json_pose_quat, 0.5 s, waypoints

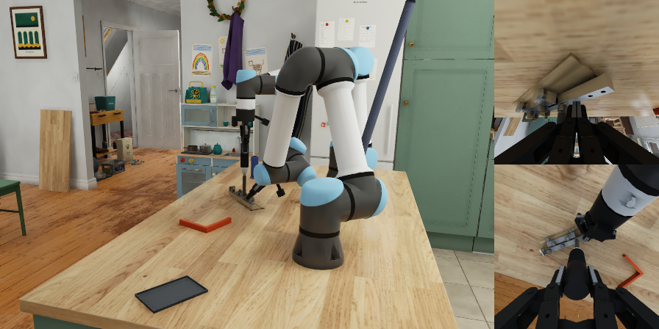R 414 6 245, 1 0 -100, -38 93 0, 33. L 380 33 52, 65 -2 -76, 3 100 0, 0. Camera -58 1540 522, 28 -94 -21, -96 -29 1
{"right": {"position": [0.414, 0.006, 0.245], "rotation": [0.006, -0.194, 0.981, 0.000], "gripper": 0.033}, "left": {"position": [0.380, 0.033, 0.052], "rotation": [0.346, 0.014, 0.938, -0.003], "gripper": 0.000}}

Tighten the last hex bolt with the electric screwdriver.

{"right": {"position": [0.413, 0.006, 0.239], "rotation": [0.007, -0.193, 0.981, 0.000], "gripper": 0.023}}
